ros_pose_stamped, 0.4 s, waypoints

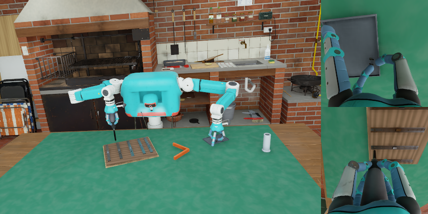R 392 -207 937, -1 -1 -100, 93 -37 -1, 22, tips 0 -17 123, 16 0 123, 0 19 122, -18 0 123. L 346 464 778, 0 0 -100, 35 94 0, 9, tips 0 11 111, 95 0 110, 0 -11 111, -96 0 109. Base. Camera 1813 335 1543, -93 -14 -33, -13 99 -7
right_pose: {position: {x: 0.3918, y: -0.2068, z: 0.9368}, orientation: {x: 0.827, y: 0.561, z: -0.008, w: 0.002}}
right_gripper: {position: 0.0222}
right_thumb: {thumb_x: 0.0000, thumb_y: -0.0168, thumb_z: 0.1226}
right_index: {index_x: 0.0164, index_y: 0.0000, index_z: 0.1226}
right_middle: {middle_x: 0.0000, middle_y: 0.0188, middle_z: 0.1222}
right_ring: {ring_x: -0.0184, ring_y: 0.0000, ring_z: 0.1228}
left_pose: {position: {x: 0.3455, y: 0.4641, z: 0.7785}, orientation: {x: -0.178, y: -0.984, z: 0.001, w: 0.000}}
left_gripper: {position: 0.0094}
left_thumb: {thumb_x: 0.0000, thumb_y: 0.0114, thumb_z: 0.1112}
left_index: {index_x: 0.0949, index_y: 0.0000, index_z: 0.1098}
left_middle: {middle_x: 0.0000, middle_y: -0.0114, middle_z: 0.1114}
left_ring: {ring_x: -0.0962, ring_y: 0.0000, ring_z: 0.1086}
base: {forward: 0.0000, left: 0.0000, turn_left: 0.000}

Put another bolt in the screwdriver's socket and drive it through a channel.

right_pose: {position: {x: 0.3890, y: -0.1990, z: 0.9236}, orientation: {x: 0.827, y: 0.562, z: -0.008, w: 0.002}}
right_gripper: {position: 0.0076}
right_thumb: {thumb_x: 0.0010, thumb_y: 0.0053, thumb_z: 0.1095}
right_index: {index_x: -0.0136, index_y: -0.0040, index_z: 0.1026}
right_middle: {middle_x: 0.0050, middle_y: -0.0101, middle_z: 0.1042}
right_ring: {ring_x: 0.0093, ring_y: -0.0030, ring_z: 0.1049}
left_pose: {position: {x: 0.3454, y: 0.4641, z: 0.7784}, orientation: {x: -0.178, y: -0.984, z: 0.001, w: 0.000}}
left_gripper: {position: 0.0095}
left_thumb: {thumb_x: 0.0000, thumb_y: 0.0115, thumb_z: 0.1113}
left_index: {index_x: 0.0967, index_y: 0.0000, index_z: 0.1081}
left_middle: {middle_x: 0.0000, middle_y: -0.0115, middle_z: 0.1114}
left_ring: {ring_x: -0.0966, ring_y: 0.0000, ring_z: 0.1085}
base: {forward: -0.0002, left: 0.0001, turn_left: 0.000}
